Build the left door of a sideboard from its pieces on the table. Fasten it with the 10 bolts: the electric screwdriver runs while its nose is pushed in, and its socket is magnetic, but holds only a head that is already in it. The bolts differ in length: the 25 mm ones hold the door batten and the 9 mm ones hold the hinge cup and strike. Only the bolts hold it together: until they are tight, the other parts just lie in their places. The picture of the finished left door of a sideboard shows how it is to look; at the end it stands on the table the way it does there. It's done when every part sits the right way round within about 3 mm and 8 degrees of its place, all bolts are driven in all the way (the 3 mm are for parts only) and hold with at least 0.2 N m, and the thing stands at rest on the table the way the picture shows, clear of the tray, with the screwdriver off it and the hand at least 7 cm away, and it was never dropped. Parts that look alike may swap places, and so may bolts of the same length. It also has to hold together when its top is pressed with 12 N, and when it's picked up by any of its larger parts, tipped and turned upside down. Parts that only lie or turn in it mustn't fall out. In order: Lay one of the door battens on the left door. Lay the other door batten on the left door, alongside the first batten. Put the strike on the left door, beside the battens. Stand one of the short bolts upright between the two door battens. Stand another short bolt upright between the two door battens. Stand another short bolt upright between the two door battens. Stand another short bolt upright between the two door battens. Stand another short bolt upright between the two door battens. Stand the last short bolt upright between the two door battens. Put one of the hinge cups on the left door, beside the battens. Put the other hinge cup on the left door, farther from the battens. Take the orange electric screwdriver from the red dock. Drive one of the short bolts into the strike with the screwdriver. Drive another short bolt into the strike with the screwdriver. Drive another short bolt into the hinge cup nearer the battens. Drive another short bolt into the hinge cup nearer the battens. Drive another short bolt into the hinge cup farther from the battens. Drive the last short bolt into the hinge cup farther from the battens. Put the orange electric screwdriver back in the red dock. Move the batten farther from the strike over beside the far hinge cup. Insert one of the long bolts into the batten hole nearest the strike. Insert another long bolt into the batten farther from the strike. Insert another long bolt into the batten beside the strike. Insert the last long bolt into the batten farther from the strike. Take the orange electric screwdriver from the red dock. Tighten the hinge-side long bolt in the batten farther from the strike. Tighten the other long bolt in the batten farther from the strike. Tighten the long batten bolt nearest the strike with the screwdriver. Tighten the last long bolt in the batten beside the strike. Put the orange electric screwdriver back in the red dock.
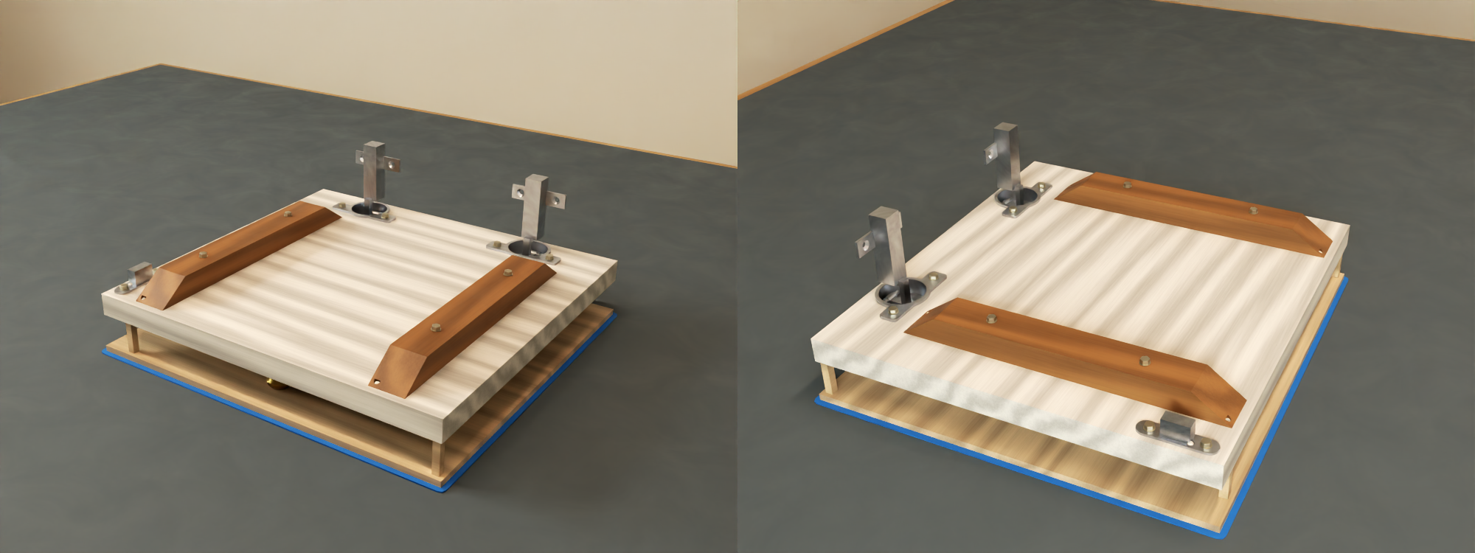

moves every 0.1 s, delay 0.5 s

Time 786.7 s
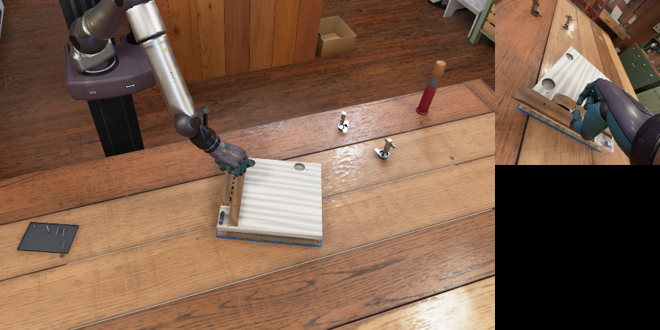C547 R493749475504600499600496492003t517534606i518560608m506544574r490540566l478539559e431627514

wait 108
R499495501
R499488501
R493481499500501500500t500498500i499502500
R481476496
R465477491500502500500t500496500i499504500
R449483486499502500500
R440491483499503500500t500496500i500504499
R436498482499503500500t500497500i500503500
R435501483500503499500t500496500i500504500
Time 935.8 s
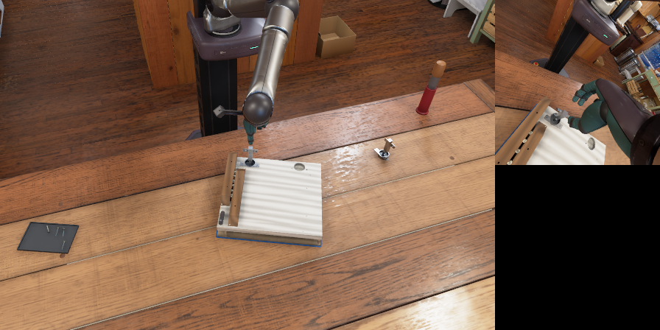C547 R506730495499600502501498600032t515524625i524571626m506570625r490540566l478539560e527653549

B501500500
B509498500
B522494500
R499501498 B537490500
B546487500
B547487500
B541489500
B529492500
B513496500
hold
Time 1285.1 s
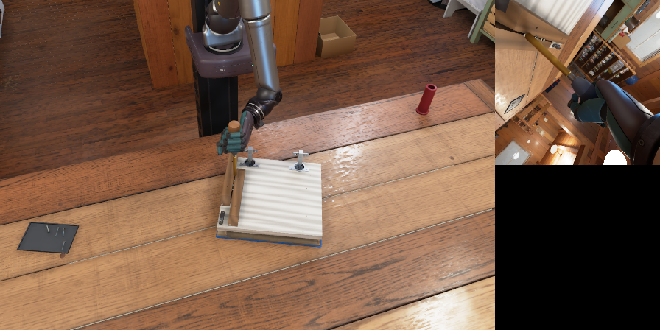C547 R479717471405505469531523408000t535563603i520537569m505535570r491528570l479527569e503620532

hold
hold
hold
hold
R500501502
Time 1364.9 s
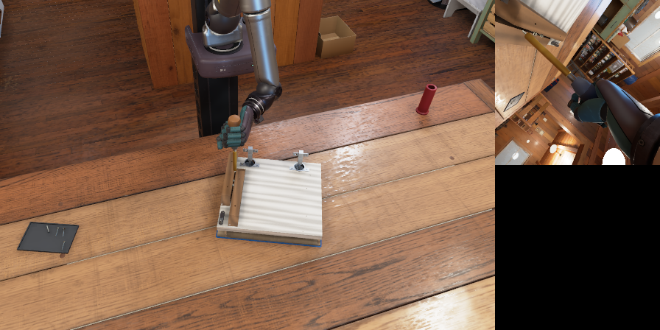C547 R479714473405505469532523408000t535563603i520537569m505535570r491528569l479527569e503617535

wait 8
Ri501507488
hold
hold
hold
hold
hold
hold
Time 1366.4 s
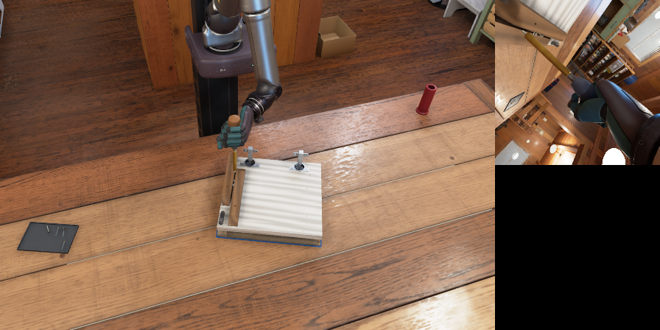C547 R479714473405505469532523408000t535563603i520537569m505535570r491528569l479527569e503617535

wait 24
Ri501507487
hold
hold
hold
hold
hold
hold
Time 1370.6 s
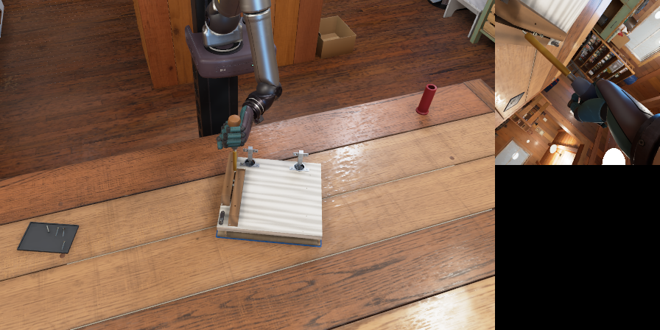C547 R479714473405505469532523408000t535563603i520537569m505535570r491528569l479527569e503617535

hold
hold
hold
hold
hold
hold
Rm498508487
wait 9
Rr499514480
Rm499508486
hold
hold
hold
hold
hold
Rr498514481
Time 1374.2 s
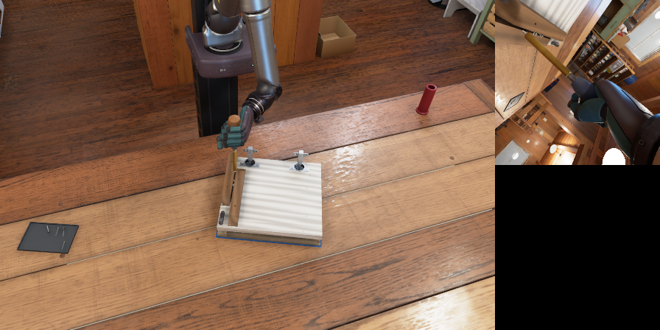C547 R479714473405505469532523408000t535563603i520537569m506535570r491528569l479527569e503617535

hold
hold
hold
Ri501507487
hold
hold
Rr498514481
hold
hold
hold
Rm498508486
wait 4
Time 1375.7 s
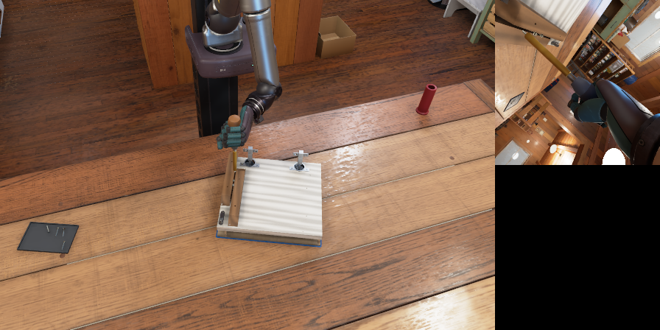C547 R479714473405505469532523408000t535563603i520537569m505535570r491528569l479527569e503617535

hold
hold
hold
hold
hold
Rm499508486
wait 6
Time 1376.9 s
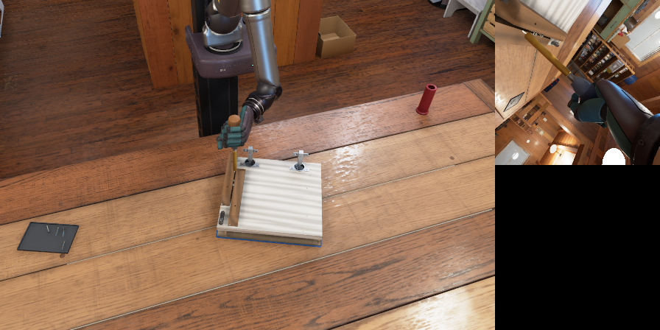C547 R479714473405505469532523408000t535563603i520537569m505535570r491528569l479527569e503617535

hold
hold
hold
hold
Ri501507488
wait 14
Ri501507487
hold
hold
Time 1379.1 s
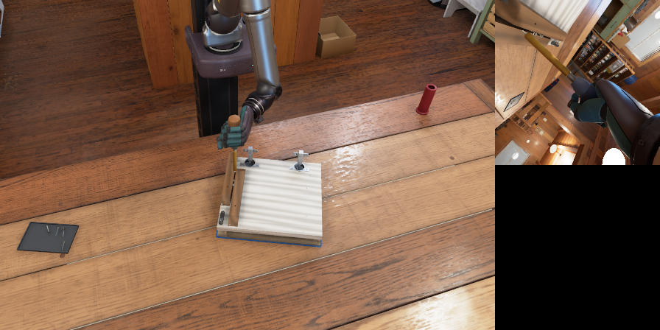C547 R479714473405505469532523408000t535563603i520537569m506535570r491528569l479528569e503617535

Rl498514480
hold
hold
hold
hold
Rl498513479
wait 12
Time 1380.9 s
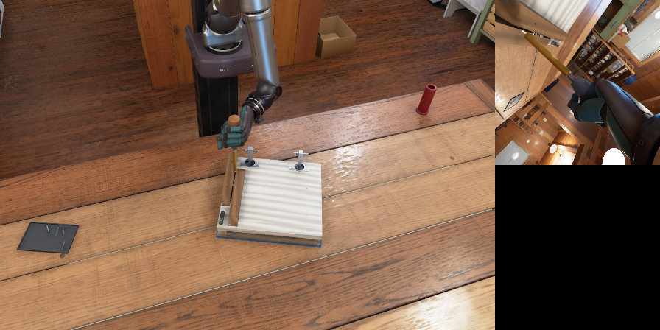C547 R479714473405505469532523408000t535563603i520537569m506535570r491528569l479528569e503617535

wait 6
Rl498513478
Rm498508485
hold
hold
hold
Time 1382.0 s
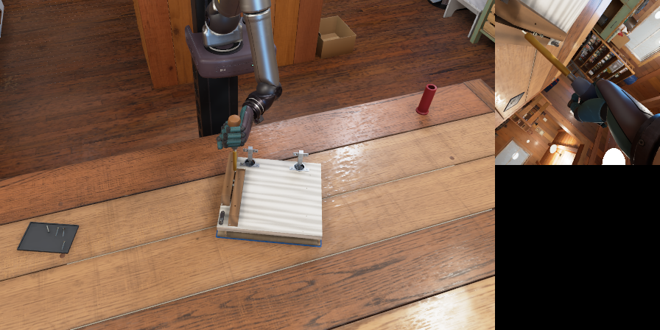C547 R479714473405505469532523408000t535563603i520537569m505535570r491528569l479527569e503617535

hold
hold
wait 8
Rm499508486
hold
hold
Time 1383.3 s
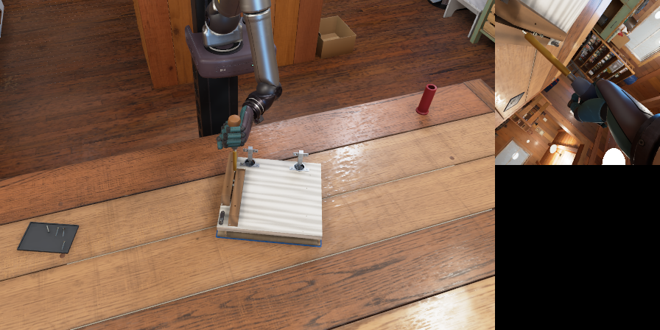C547 R479714473405505469532523408000t535563603i520537569m505535570r491528569l479527569e503617535

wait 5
R502492502
R506484504m498508486
R518482512
R530488521501500499500
R537499527e513500507
R538507527
R529514521
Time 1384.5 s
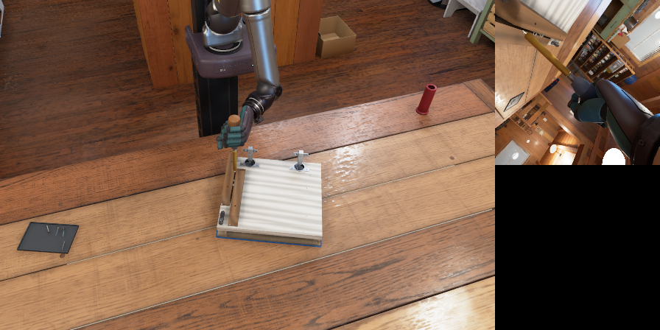C547 R480712474405505469532523408000t535563603i520537569m506535570r491528569l479527569e503616537

R518518514
R508519507
R502517503
R500511501501500499500
R499505501
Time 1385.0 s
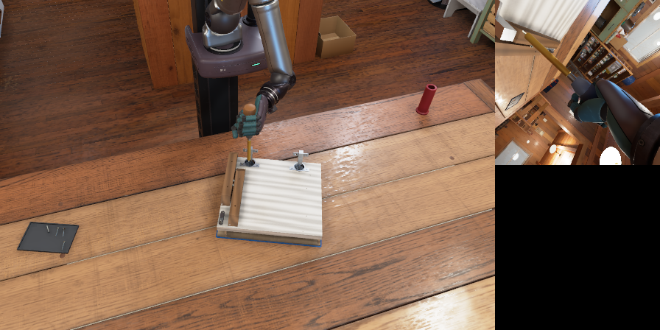C547 R493711483405506469532523408000t535563603i520537569m505535570r491528569l479527569e508616540

hold
Rm499508486
hold
hold
hold
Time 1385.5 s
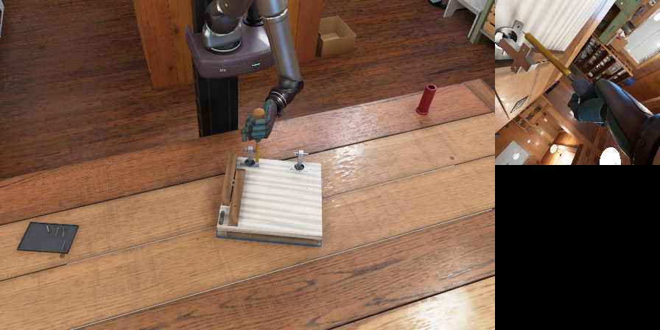C547 R496718485405506469532524408000t535563603i520537569m505535570r491528569l479527569e512621536

hold
hold
hold
hold
hold
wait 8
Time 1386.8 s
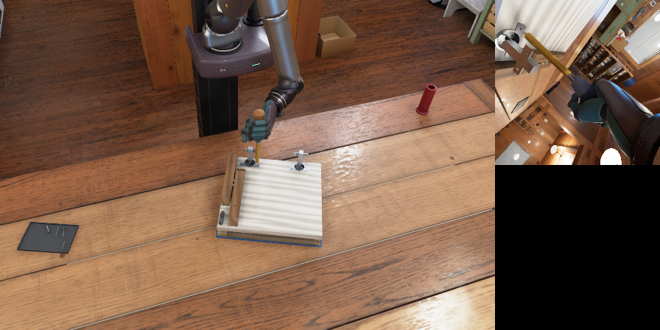C547 R496718485405506469532524408000t535563603i520537569m506535570r491528569l479527569e512621536

Rr499514481
hold
Ri500507488
hold
Rm498508486r498514481
hold
hold
hold
hold
hold
hold
Ri501507487
hold
hold
hold
hold
Rm499508486
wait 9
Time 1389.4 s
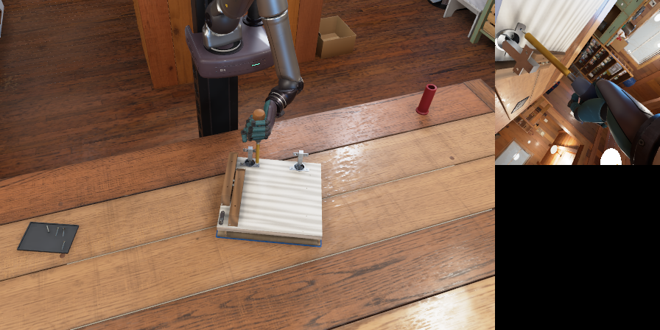C547 R496718485405506469532524408000t535563603i520537569m506535570r491528569l479527569e512621536

hold
hold
Ri501507488
Rr498514481
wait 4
Rl499514479
R499501503498500499500
R499501504497500499500
R499501504497500500500l498513479
hold
R498501501
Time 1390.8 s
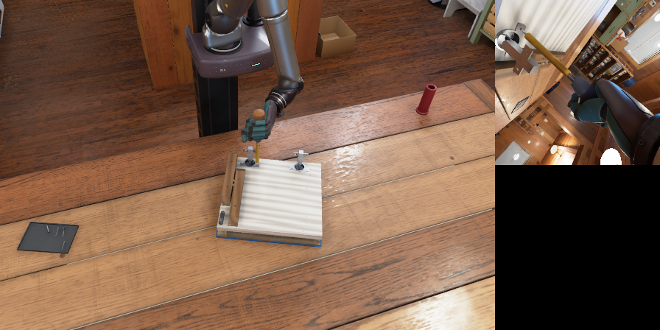C547 R496718485405506469532524408000t535563603i520537569m506535570r491528569l480527569e512621536

hold
hold
R499500501
R499501501
hold
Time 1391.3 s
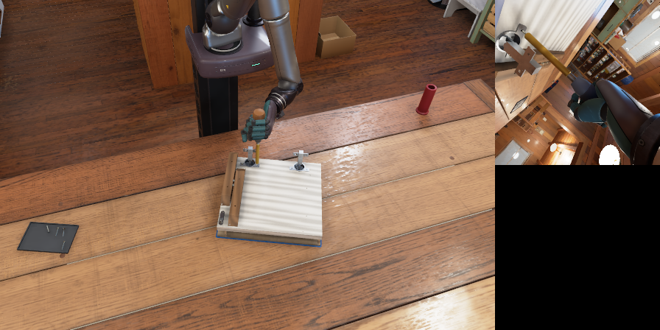C547 R496719486405505469532521408000t535563603i520537569m506535570r491528569l479527569e514622535

hold
Rl498513479
Ri501507487
R499501501
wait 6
Rm498508487
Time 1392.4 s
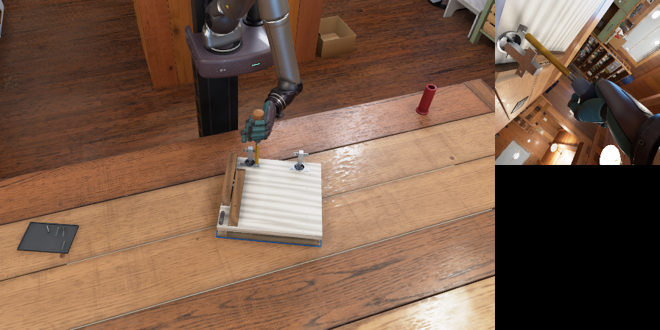C547 R496719486405506469532521408000t535563603i520537569m505535570r491528569l479527569e514623535

hold
hold
hold
hold
hold
hold
hold
Rm499508486
hold
hold
hold
hold
hold
hold
hold
hold
hold
hold
Rr499514481
hold
hold
hold
hold
hold
hold
Rr498514481
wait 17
R499499501
R499498501
hold
hold
hold
R499499501
R499500501
R499501501
hold
R499501501
hold
hold
hold
R499501500
Rl499514479
hold
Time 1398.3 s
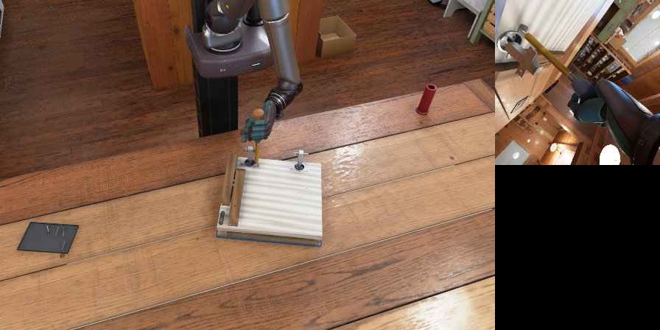C547 R496719486405506469532521408000t535563603i520537569m505535570r491528569l480528569e514622535

hold
hold
hold
Rl498513479
hold
hold
hold
hold
Rl498513479
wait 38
R499500501
R499499501
R499498501
R500497501
hold
Ri500507488
hold
hold
hold
hold
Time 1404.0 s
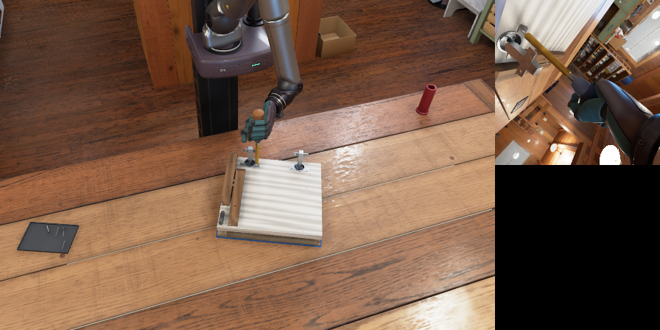C547 R496719486405505469532521408000t535563603i520537569m505535570r491528569l479527569e514622535

hold
hold
Ri501507488
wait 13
Ri501507487m499507485
hold
hold
hold
hold
Rm499508486
hold
Rl499514478
hold
hold
hold
hold
hold
Rl498513479
hold
hold
Rl498513479
hold
hold
hold
Rm498508486
hold
hold
hold
hold
hold
hold
hold
Rm499508487
hold
hold
hold
hold
hold
hold
hold
R499500501
R499501501
hold
R499501500
hold
hold
hold
R499499501m498508487
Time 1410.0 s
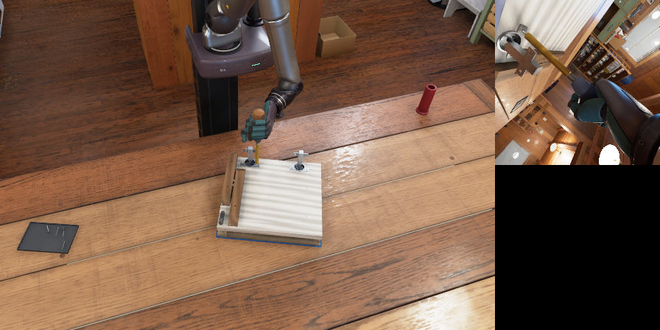C547 R496719486405505469532521408000t535563603i520537569m506535570r491528569l479527569e514623535

Rl497513479
Ri501507488
hold
Rl498513479
hold
hold
hold
hold
hold
Rm499508486l499514479
hold
hold
hold
Rl498513479
hold
hold
Rl498513479
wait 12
Rm498508486
hold
Ri501507487
hold
hold
hold
hold
hold
hold
hold
hold
Rm499508486r498514482
hold
hold
hold
hold
hold
hold
Rr498514481
Ri500507487
hold
hold
hold
R499500500
hold
R499501500500500500500
R499502501
R499503501i501507487
R498503501
R498503501500500500500
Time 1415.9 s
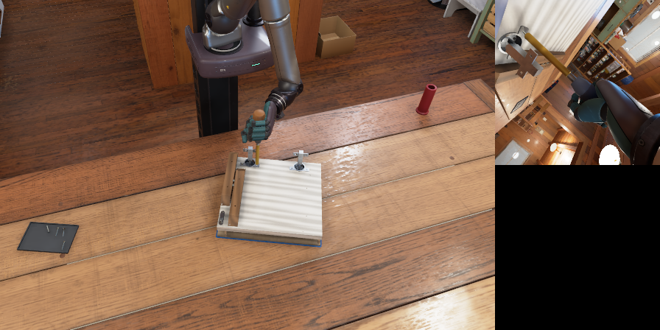C547 R497720486405505469532521408000t535563603i520537569m505535570r491528569l479527569e515623534

Rl498513479
hold
hold
R499502501
hold
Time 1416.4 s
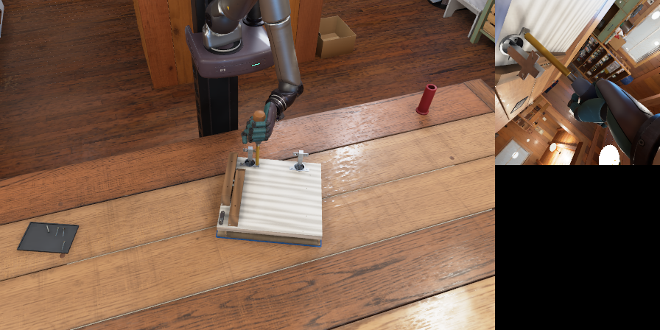C547 R496721486405505469532521408000t535563603i520537569m505535570r491528569l479527569e515624534

hold
hold
R499502501r499514481
hold
R499502501
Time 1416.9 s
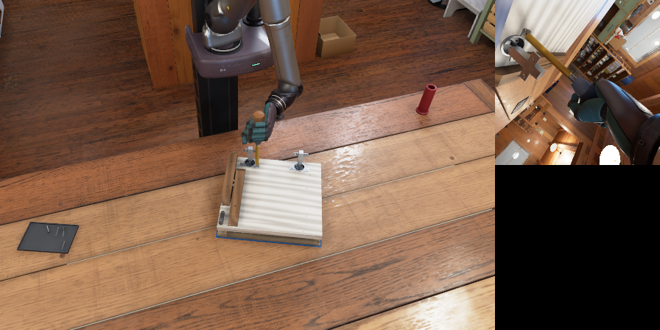C547 R496721486405505469532521408000t535563603i520537569m505535570r491528569l479527569e515624534

R499502501
hold
hold
hold
hold
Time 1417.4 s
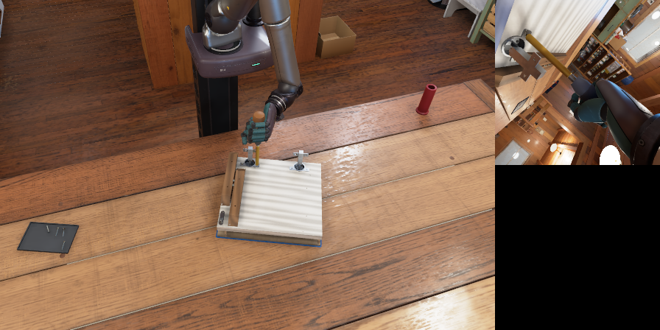C547 R496721486405505469532521408000t535563603i520537569m505535570r491528569l479527569e515624533

R499502501
Ri502507488
hold
R499502502
hold
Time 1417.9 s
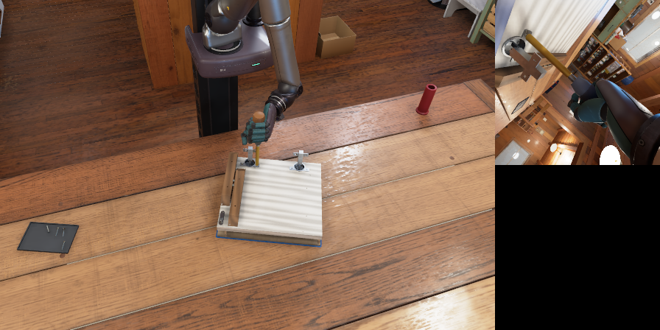C547 R496722486405505469532521408000t535563603i520537569m505535570r492528569l479527569e515624533

hold
R499502501
Ri501507487
R499503501
Rr498514481
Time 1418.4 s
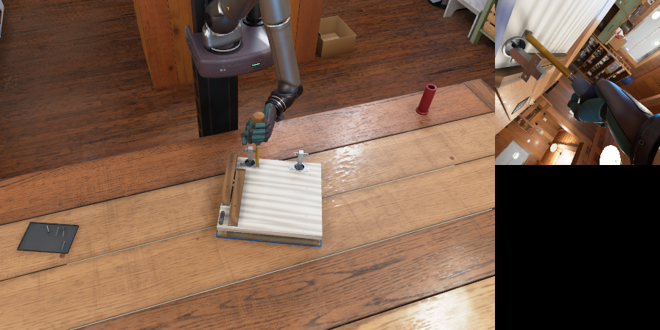C547 R496722486405505469532521408000t535563603i520537569m505535570r492528569l479527569e515625533

hold
R499502501
Ri500507488
hold
Rr498514480
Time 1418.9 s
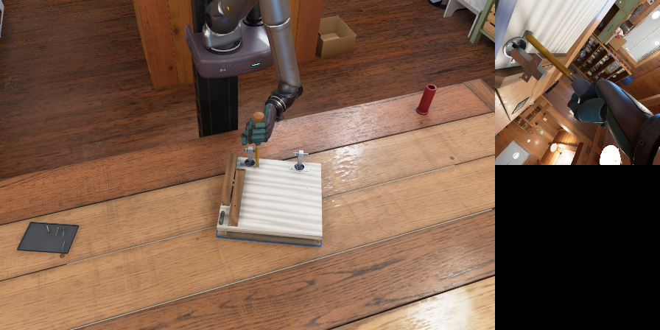C547 R496722486405505469532521407000t535563603i520537569m505535570r491528569l479527569e516625533

R499502501
hold
hold
hold
Ri501507487
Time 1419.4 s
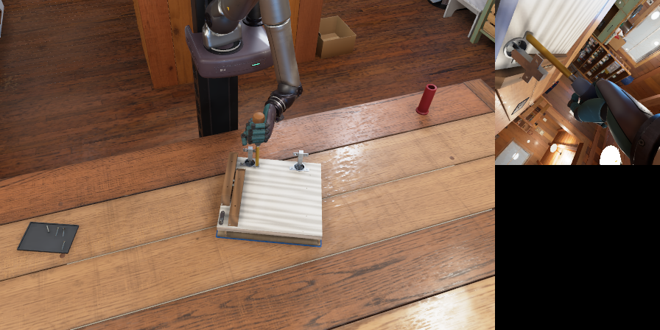C547 R496722486405505468532521408000t535563603i520537569m505535570r491528569l479527569e516625533

hold
hold
Rl499513478
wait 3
Rr499514480
R499501501
R499499502
R500497502500500500500
R500497501
R500497501
R500496501
R499494501l498513479
R499492501r498514481
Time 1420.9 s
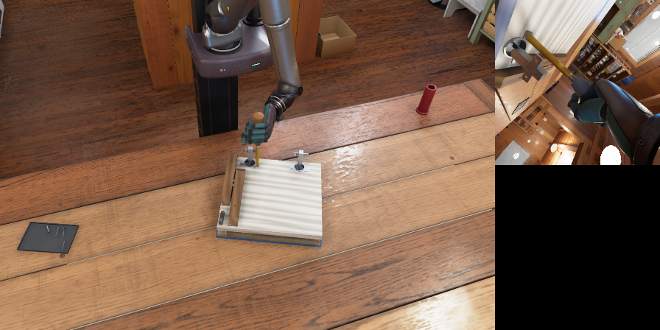C547 R496722486405505469532521408000t535563603i520537569m505535570r492528569l479527569e515625533

R498490501
R498490501
R498491500
hold
Ri501507488
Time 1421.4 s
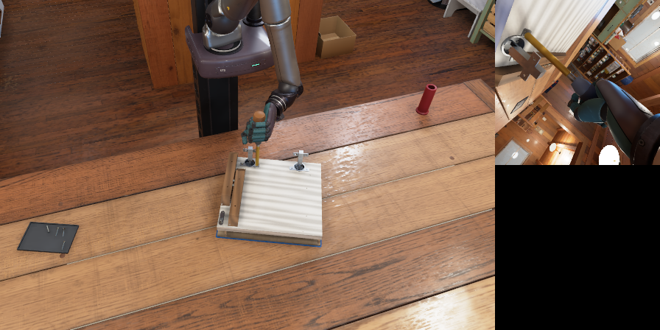C547 R497720486405504468532521407000t535563603i520537569m506535570r491528569l479527569e515624534

hold
hold
Rm498507485
hold
hold
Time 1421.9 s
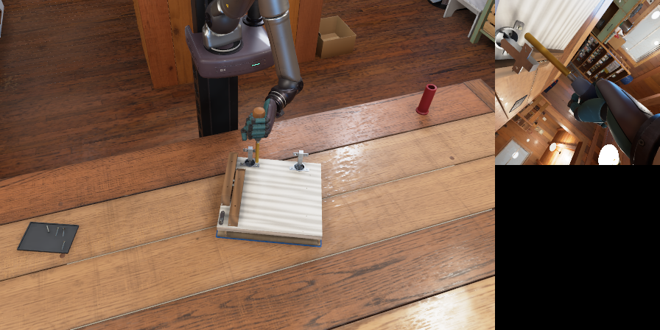C547 R496717486405505469532521407000t535563603i520537569m506535570r491528569l479528569e514621536

hold
hold
Rm498508486
hold
hold
hold
hold
hold
hold
hold
Ri501507487
Rm499508486
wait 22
Rm498508487
hold
hold
hold
hold
hold
hold
hold
hold
hold
hold
hold
hold
hold
hold
Rm499508486
hold
hold
hold
hold
hold
hold
hold
hold
hold
hold
Ri500507488
hold
hold
hold
hold
hold
hold
hold
Ri501507488
hold
hold
hold
hold
hold
Rl498514480
hold
hold
hold
Rl498513479
hold
hold
hold
Ri501507487
hold
hold
hold
hold
hold
hold
hold
hold
hold
hold
hold
hold
hold
Rm498508486
Rl498513478
hold
hold
hold
hold
hold
hold
hold
hold
hold
hold
hold
Rm499508486
hold
hold
hold
hold
hold
hold
hold
Rr498514482
hold
hold
hold
hold
Rl499513478
hold
hold
hold
hold
hold
Rr499514481l498513479
hold
hold
Rr498514481
hold
hold
hold
hold
hold
hold
hold
hold
hold
hold
hold
hold
Rm498508486
hold
hold
hold
hold
hold
hold
hold
hold
hold
hold
hold
Rm499508486
hold
hold
hold
Ri501507488
hold
hold
hold
hold
R499497501
R499491500
R496483498
R488476490
R478474480
R467479467500501498500r498514480
R460487460
R459497459
R465506465e484509483
